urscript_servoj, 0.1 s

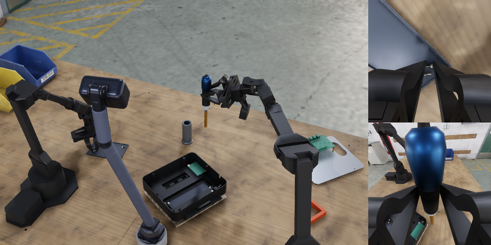R joints 36 19 68 66 62 104, 409 -14 345, -8 94 -33, 100 9 1, 29. L joints 11 -6 141 0 44 61, 295 424 15, 0 0 -100, -76 65 0, 12. Camera -810 -521 1282, 70 34 -63, 42 -91 -2
servoj([0.6252, 0.3229, 1.1871, 1.1546, 1.0887, 1.8219]) # right
rq_move(143) # right
servoj([0.1970, -0.1030, 2.4673, -0.0035, 0.7756, 1.0619]) # left
rq_move(209) # left

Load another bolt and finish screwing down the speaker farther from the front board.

rq_move(161) # right
servoj([0.2016, -0.1009, 2.4644, -0.0069, 0.7796, 1.0796]) # left
rq_move(216) # left
